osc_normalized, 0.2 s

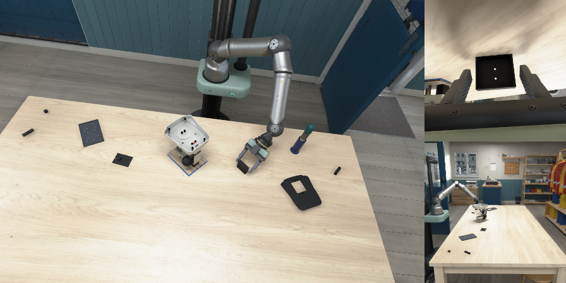R 634 188 794, 53 -48 -70, 67 74 0, 72. Base. Camera 1216 -13 1788, -57 3 -82, -8 99 9

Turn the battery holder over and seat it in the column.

[0.000, 0.000, 0.000, 0.000, 0.000, 0.000, 0.58, 0.000, 0.000, 0.000]
